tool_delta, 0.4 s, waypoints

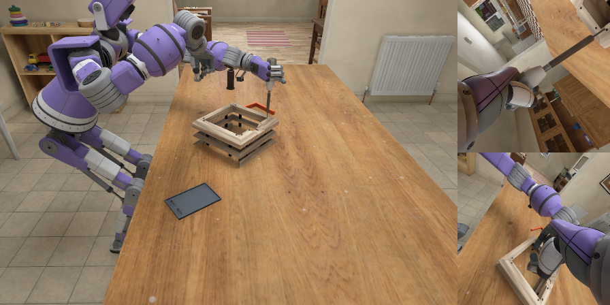R -92 365 984, 0 100 0, 30 0 96, 2, tips 17 34 106, 18 60 108, 6 43 74, -10 40 66. L 214 362 1044, 100 6 5, -5 -3 100, 0, tips 35 -64 103, 20 -38 68, 6 -37 68, -9 -33 63. Base. Camera 638, 0 56 83, 100 -1 0

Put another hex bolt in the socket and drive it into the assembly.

R500500500t500500500i500500500m500500500r500500500 L501501500500500500500t499499499i501493490m499491490r498490489 B500500500
